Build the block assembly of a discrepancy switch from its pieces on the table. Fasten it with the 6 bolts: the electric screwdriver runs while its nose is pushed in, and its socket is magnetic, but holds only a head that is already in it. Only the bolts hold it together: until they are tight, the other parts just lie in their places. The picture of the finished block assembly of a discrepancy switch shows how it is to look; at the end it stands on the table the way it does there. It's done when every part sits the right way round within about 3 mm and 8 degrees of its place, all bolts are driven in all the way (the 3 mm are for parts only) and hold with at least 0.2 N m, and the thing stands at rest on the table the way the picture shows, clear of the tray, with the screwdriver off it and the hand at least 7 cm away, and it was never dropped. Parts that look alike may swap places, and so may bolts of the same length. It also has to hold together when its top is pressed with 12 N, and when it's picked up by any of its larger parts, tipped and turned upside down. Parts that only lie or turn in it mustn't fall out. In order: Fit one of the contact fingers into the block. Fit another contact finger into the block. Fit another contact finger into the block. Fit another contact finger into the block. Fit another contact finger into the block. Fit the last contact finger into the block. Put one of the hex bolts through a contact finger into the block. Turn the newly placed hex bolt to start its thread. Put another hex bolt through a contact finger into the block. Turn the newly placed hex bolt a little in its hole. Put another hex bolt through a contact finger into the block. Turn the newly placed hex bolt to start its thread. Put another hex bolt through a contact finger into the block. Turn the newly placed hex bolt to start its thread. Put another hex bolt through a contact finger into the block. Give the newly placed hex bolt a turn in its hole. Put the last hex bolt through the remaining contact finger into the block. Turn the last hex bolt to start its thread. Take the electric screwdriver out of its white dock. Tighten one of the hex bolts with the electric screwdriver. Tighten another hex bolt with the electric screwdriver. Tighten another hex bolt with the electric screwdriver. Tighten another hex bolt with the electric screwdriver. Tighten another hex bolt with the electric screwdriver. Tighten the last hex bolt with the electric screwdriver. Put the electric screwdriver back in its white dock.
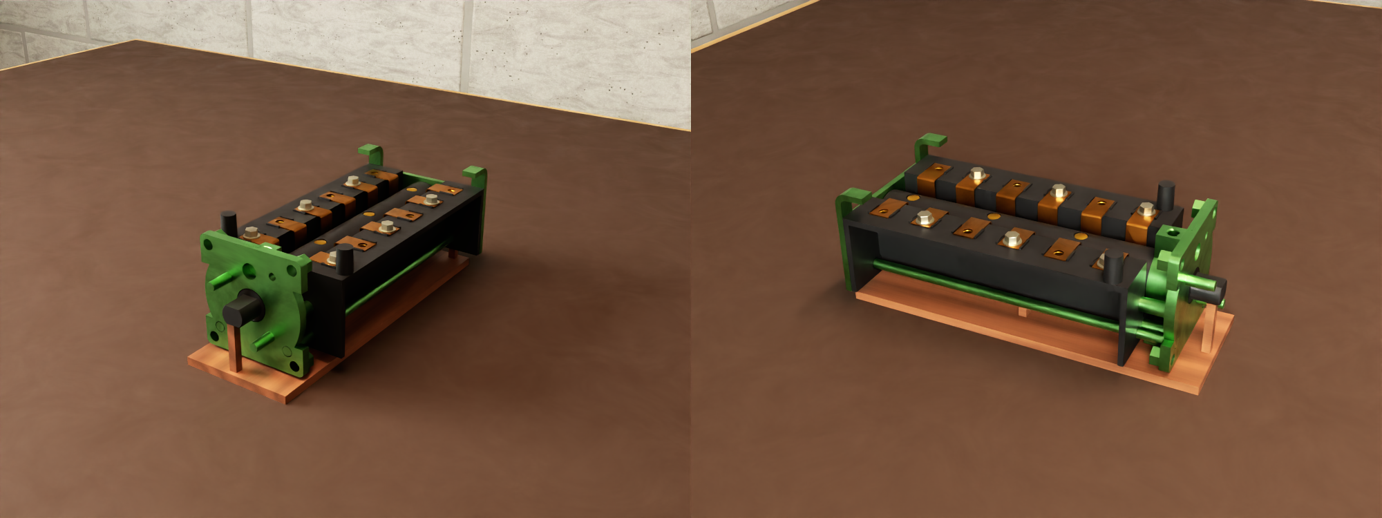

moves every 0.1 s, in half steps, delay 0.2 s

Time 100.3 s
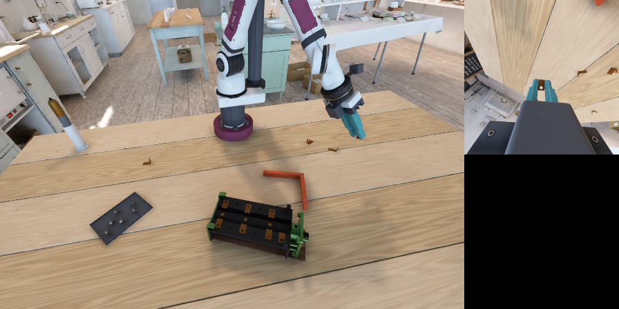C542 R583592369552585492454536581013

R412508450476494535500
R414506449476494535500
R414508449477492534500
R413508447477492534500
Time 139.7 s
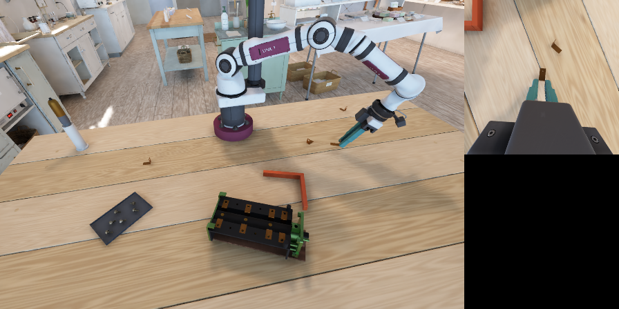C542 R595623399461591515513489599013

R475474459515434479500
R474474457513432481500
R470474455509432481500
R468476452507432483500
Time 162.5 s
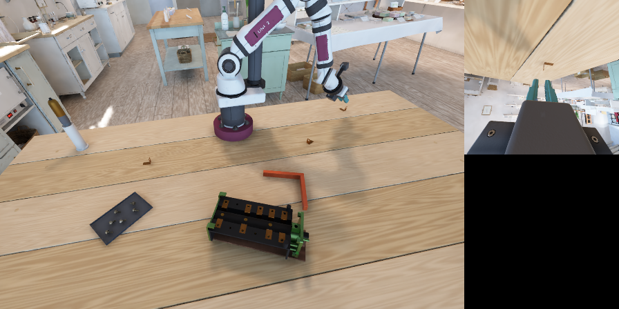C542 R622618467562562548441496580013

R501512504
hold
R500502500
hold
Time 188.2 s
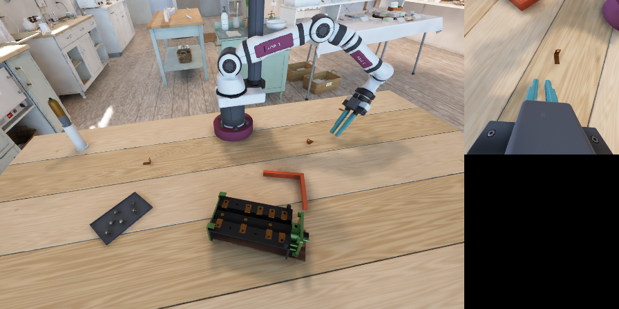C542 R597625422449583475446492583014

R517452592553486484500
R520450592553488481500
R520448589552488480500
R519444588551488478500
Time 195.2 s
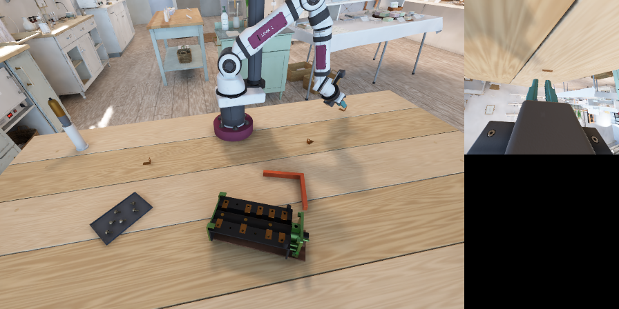C542 R623622468564562545441501581014

R524522520
R525526521
R523522518
R517516513
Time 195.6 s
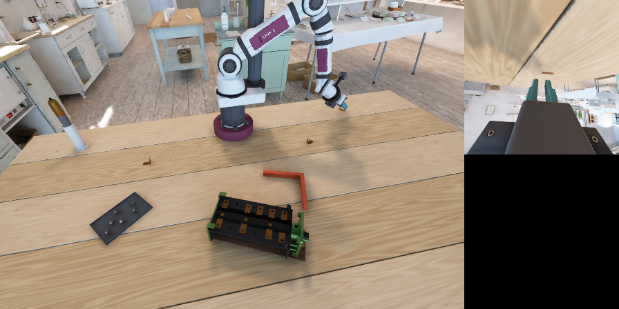C542 R628627472564562545442501581014

R512512506
R509508506
R505504504
R504502502
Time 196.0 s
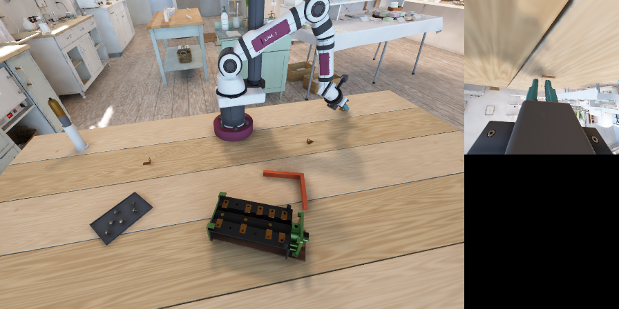C542 R631630474564562545442501581014

hold
hold
R500500500500500500495
hold
hold
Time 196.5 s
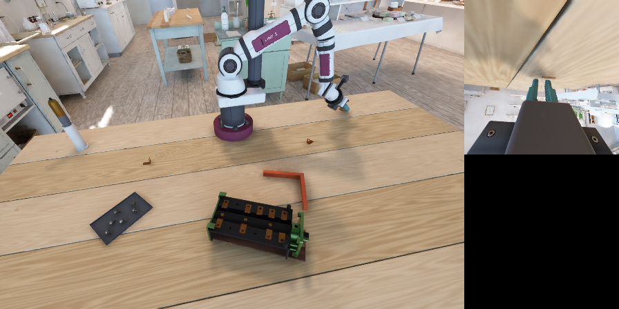C542 R631630475564562545442501582014

R500500500500500500497
hold
hold
hold
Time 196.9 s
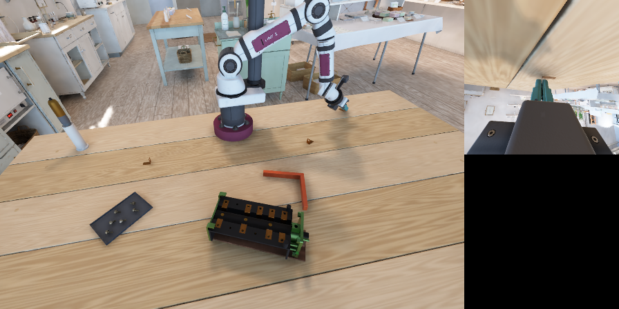C542 R631630475564562545442501582000

hold
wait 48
R500496500
R500490500
R500484500
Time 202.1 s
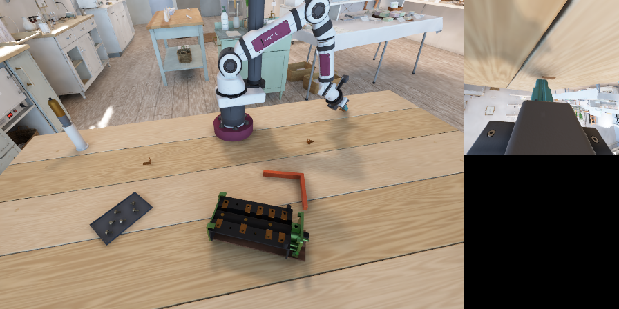C542 R631630475564562545442501582000

R500476500
R500478500
R500488500
hold
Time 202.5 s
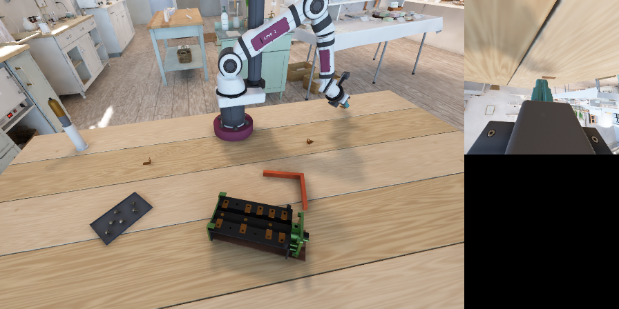C542 R631626475564562545442501582000

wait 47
R500492500498502501500
R500482497495502504500
R500472493489502508500
R496466488485504513500
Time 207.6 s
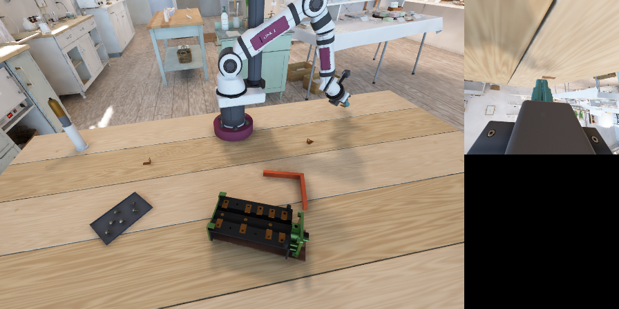C542 R631624475564563544443502582000

R492462476480506520500
R490462465475506520500
R490470465477506519500
R493480470482506513500
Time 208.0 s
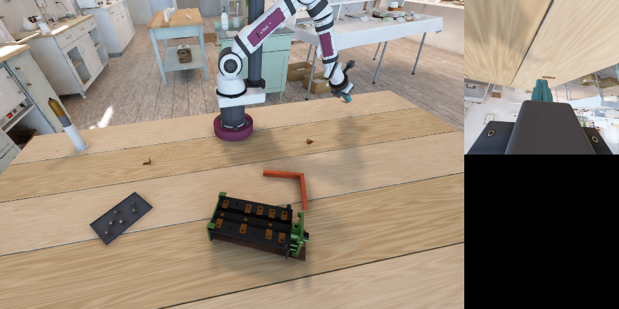C542 R630616471557575533445506583000

R496486474487506509500
R495490479489504508500
R493492480489502508500
R493494480491502509500
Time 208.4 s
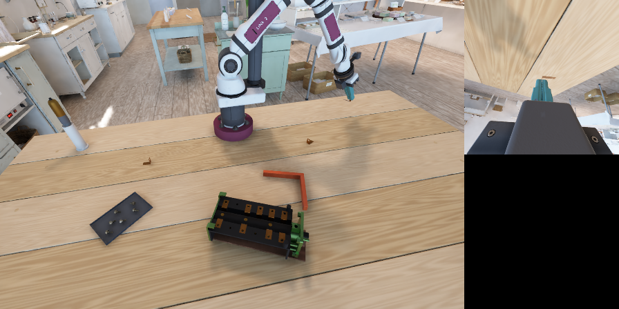C542 R628612464550584520447511584000

R491494474490504510500
R485492466487504512500
R476490450482504516500
R468490429476506522500
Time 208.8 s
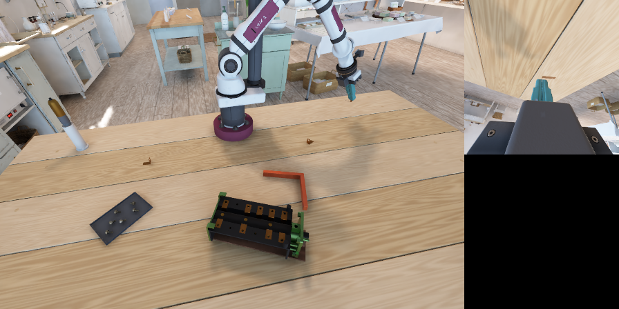C542 R626610459545588514448514584000

R460492413473506527500
R452498409472506533500
R447506413473506537500
R443514418475506540500
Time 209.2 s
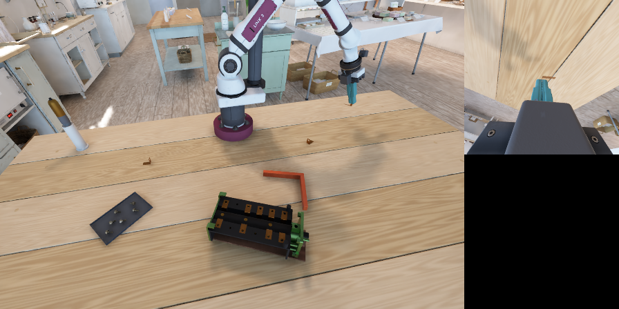C542 R619608443530595497448519583000

R443520428477506544500
R447526440480506547500
R453532452481506548500
R460538462484506549500
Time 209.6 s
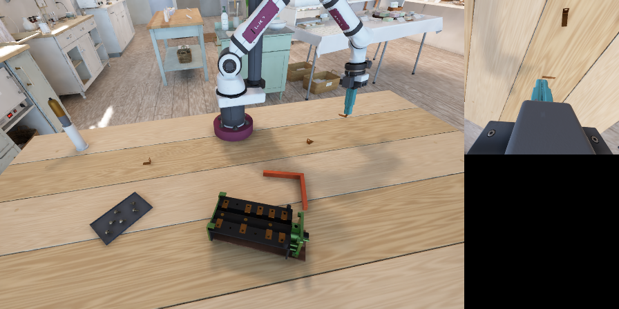C542 R607612426500598479446517582000

R466544470486508549500
R471548474488508548500
R480548482491506539500
R487546492493504527500
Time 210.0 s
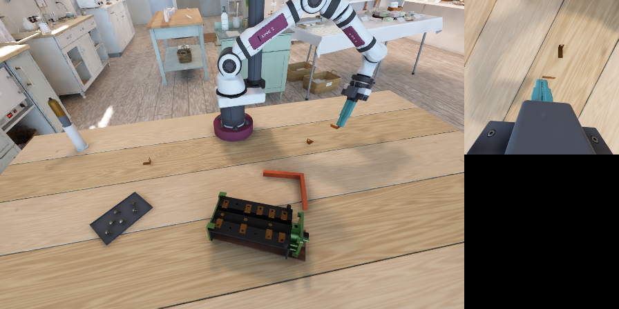C542 R598621418463588470446506584000

R493540497495502516500
R497534500499502506500
R500524500
R500516500
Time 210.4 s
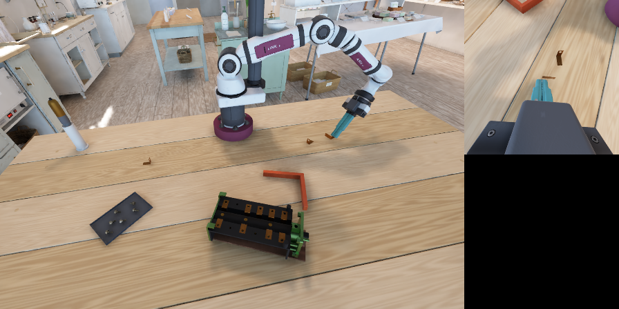C542 R596630416447578468448500585000

R500508500
hold
hold
hold
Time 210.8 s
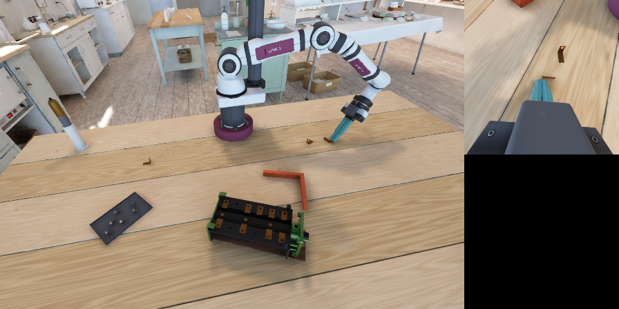C542 R596633416447579468448500585000

R501500502500500500513
hold
hold
hold
hold
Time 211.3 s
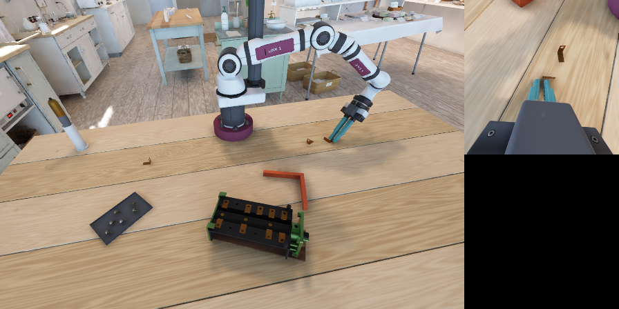C542 R596633417447579468448500585013

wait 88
R502494499
R502488499
R500480500
R500476500499504498524
R500474497499516496500
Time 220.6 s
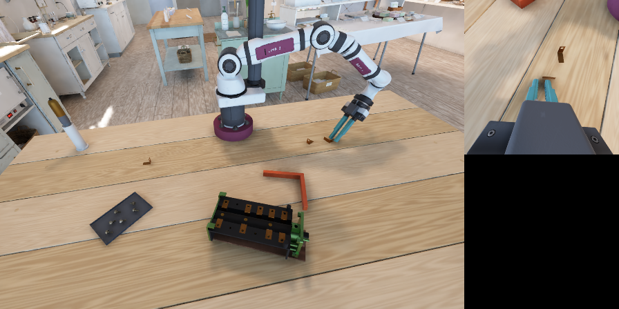C542 R596631416447579468448500585013

R502474496501532492500
R504478492503554490500
R505482486505570489500
R507484485506574491500
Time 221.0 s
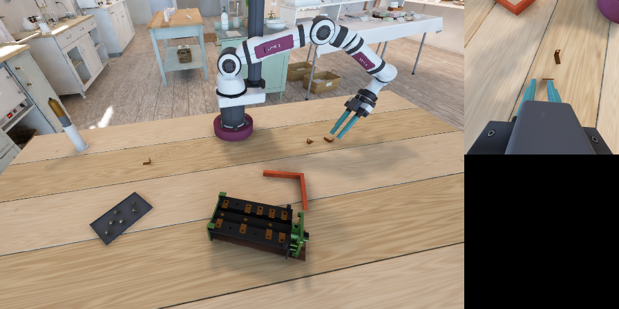C542 R596626416446581478464502593036

R508484484508574497500
R508486484510574500500
R507488485511574505500
R505490484510574510500
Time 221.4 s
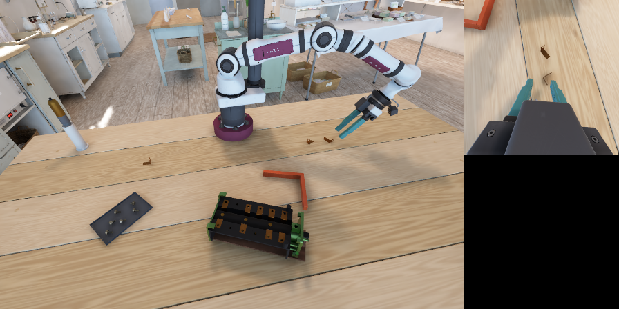C542 R598622412448584513520497598037

R505492484511572515500
R505494489511570519500
R501502494510558520500
R498516504508536514500
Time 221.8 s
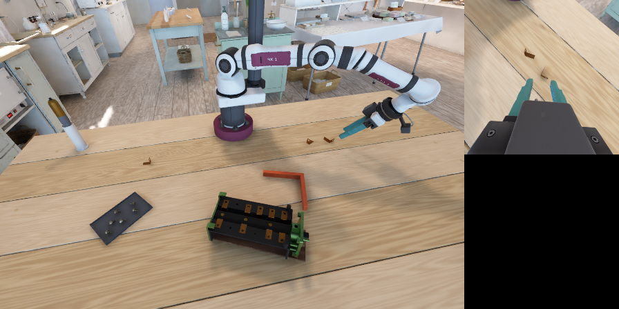C542 R599619409458578547570495571037

R496520508503518508500
R496512505
hold
hold
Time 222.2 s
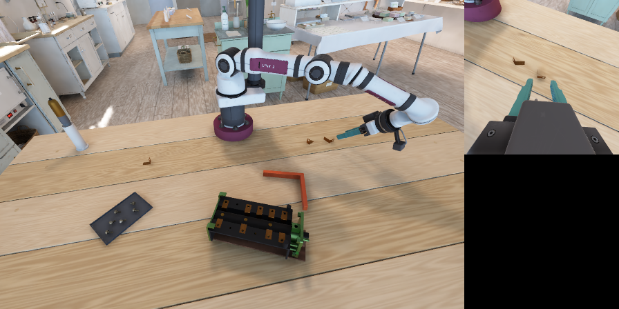C542 R598622410464572560586500552037

hold
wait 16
R498506504
R494520512
R492530516
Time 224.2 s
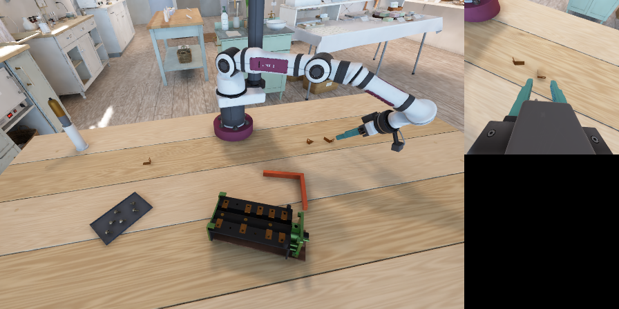C542 R598623410464572560585499552037

R492534516
R491534514
R492526513
R495518511
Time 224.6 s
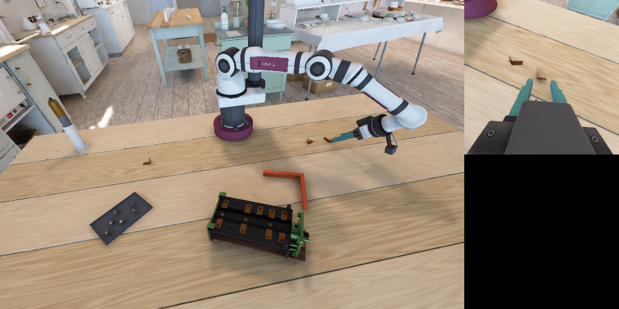C542 R596629413464571560585500552037

R496510508
R496506505
R497504502
hold
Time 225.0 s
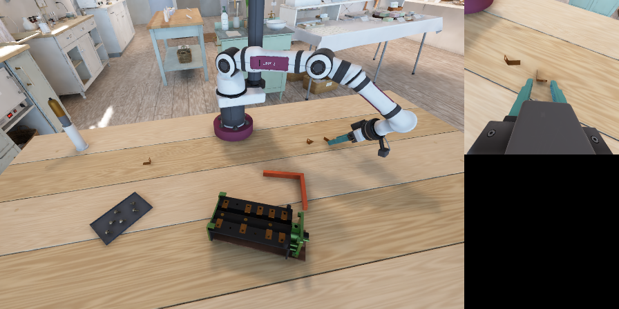C542 R595633415464572560585500552037

hold
R500500500500500500494
hold
hold
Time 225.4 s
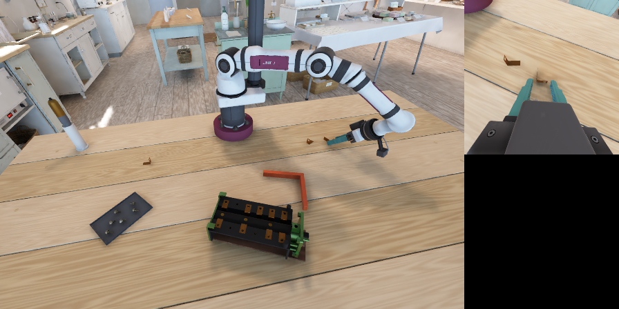C542 R594633416464572560585500552037

R500500500500500500494
hold
R500500500500500500494
hold
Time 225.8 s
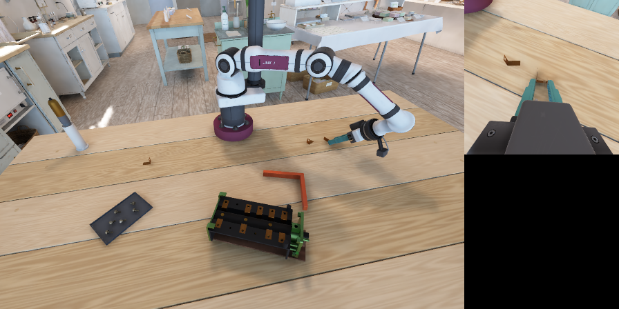C542 R594633416464572560585500552025

hold
hold
R500500500500500500494
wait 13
R500498500
R500488500
R500474500502498499500
R500462497501492494500
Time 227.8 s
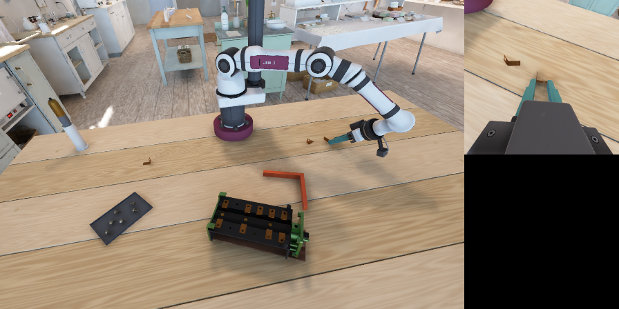C542 R594632416464572560585499552024

R497454492503482488500
R490446475508466474500
R483444456510452463500
R475450442511444457500
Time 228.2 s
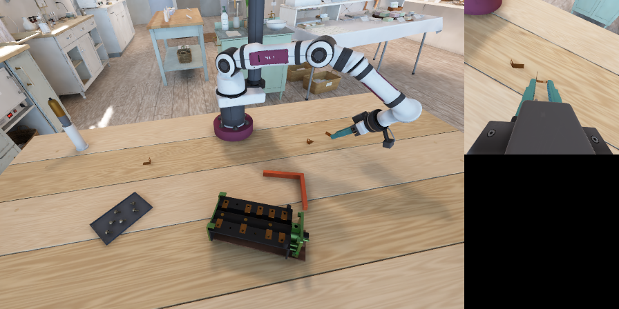C542 R594622413464574557576488564024

R466454433512442459500
R461460425511440460500
R457464420509440461500
R451468419508438467500
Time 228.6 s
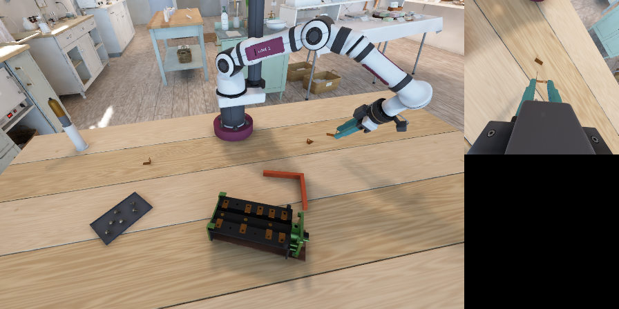C542 R587612398468581548535463586024

R447470417508436470500
R446474415507434473500
R442476416507434475500
R437478417508434480500
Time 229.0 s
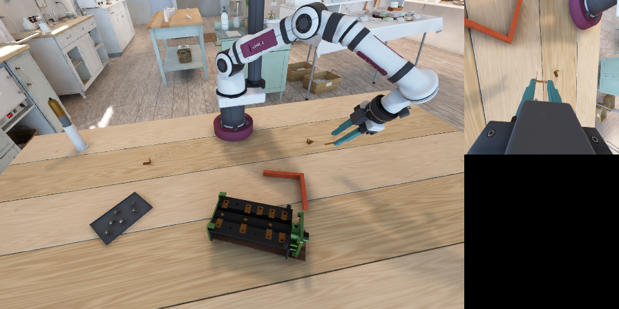C542 R577605381469587539482455587024

R436482418508434484500
R433484420511432487500
R428484421512432489500
R425484423514434492500
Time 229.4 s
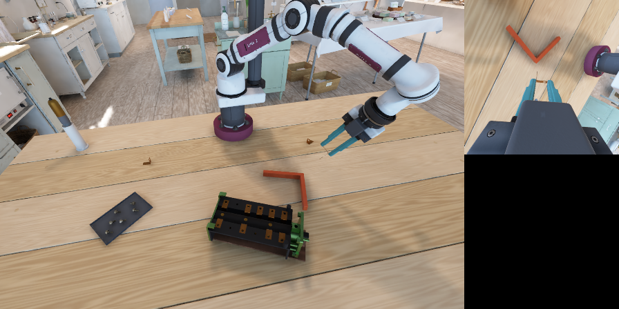C542 R563601364465589528436455563024

R424486426515436497500
R421490429519436499500
R418492431523434501500
R416494432524436502500
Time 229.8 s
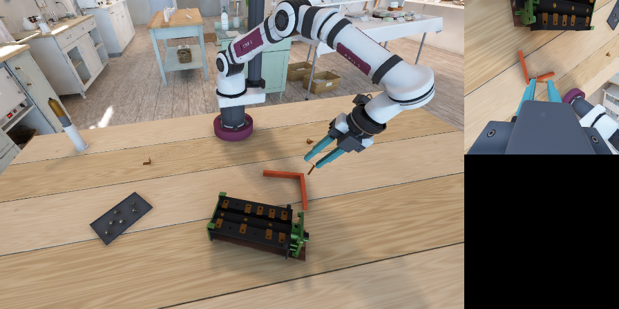C542 R546598348458589521413455519024

R415496433528436504500
R413498437532438504500
R412502443535438504500
R413506447539440506500
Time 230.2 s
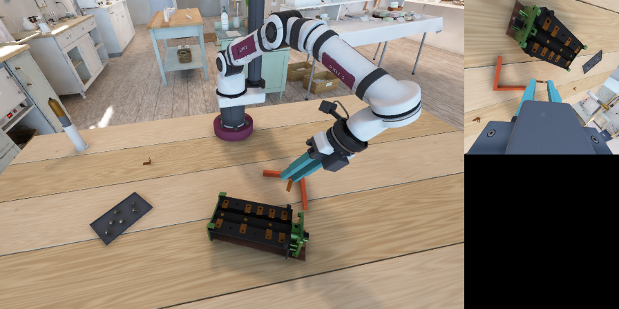C542 R527596335449584518416456467024

R415510450542440507500
R418516455545442504500
R425522461545444504500
R436528470544448503500
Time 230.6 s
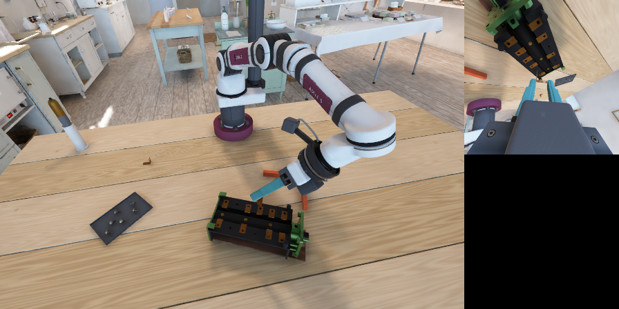C542 R508598324439577519442473423024

R452534478540454503500
R471538487530466503500
R487534492518480502500
R498518497507490500500
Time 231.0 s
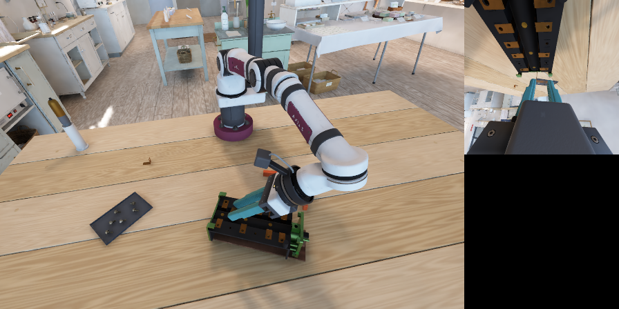C542 R497604320432571519471498404024

R500506500
hold
hold
hold
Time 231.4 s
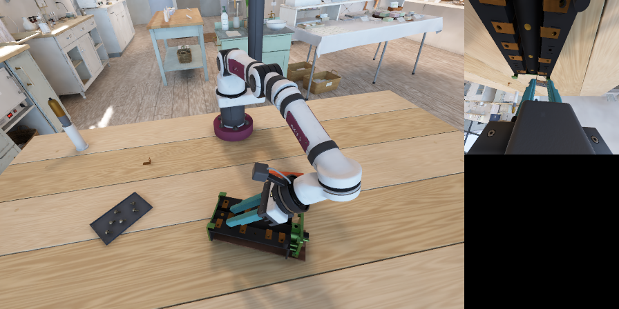C542 R496607319431570518476501403024

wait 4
R500510500
R499520498
R499526496
R499526496
R499520496
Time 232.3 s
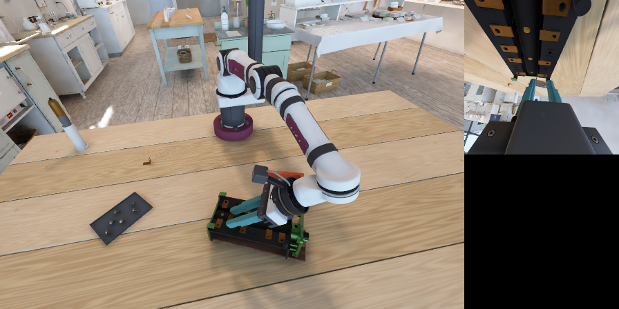C542 R496610319431570519475502403024

R499514496
R499510498
R500506500
R500504500
